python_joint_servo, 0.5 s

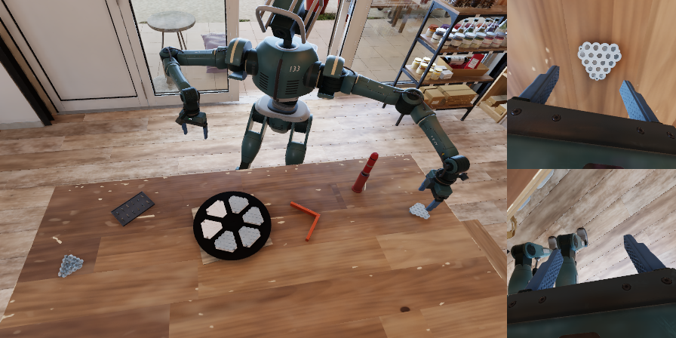R joints 69 79 -77 127 -97 86 45, 341 -320 123, 0 0 -100, 5 -100 0, 92. L joints 91 85 -110 52 -78 75 -113, 321 720 84, 0 0 -100, 98 21 0, 92. Torso joints 358. Base. Camera 1177 215 983, -63 -18 -75, -32 95 4
right.servo_j([1.211, 1.381, -1.338, 2.219, -1.701, 1.509, 0.782])
right.gripper.move(0.092)
left.servo_j([1.585, 1.486, -1.926, 0.900, -1.354, 1.312, -1.975])
left.gripper.move(0.092)
torso.move(0.358)
base.move(0.000, 0.000, 0.000)

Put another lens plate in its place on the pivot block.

left.servo_j([1.585, 1.487, -1.926, 0.900, -1.354, 1.311, -1.975])
base.move(-0.009, 0.021, -0.047)
